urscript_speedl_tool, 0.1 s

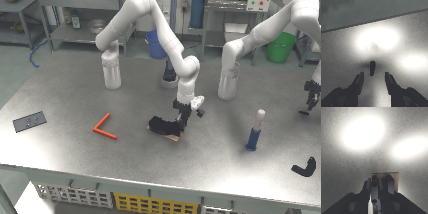R 111 915 986, 0 100 0, -54 0 -84, 15. L 758 906 1120, 0 100 0, -34 0 -94, 47. Camera 978, 0 64 77, 100 0 0

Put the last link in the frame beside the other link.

speedl(in_tool([0.000, 0.000, 0.000, 0.00, 0.00, 0.00]), a=5) # right
rq_move(254) # right
speedl(in_tool([0.000, 0.000, 0.000, 0.00, 0.00, 0.00]), a=5) # left
rq_move(113) # left
